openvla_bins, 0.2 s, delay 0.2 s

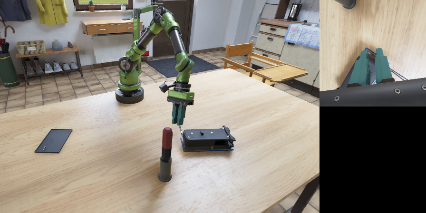R 71 59 797, -10 98 19, -72 -20 66, 15. Camera 584, 3 -86 -52

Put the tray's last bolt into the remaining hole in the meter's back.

101 112 128 136 173 124 32
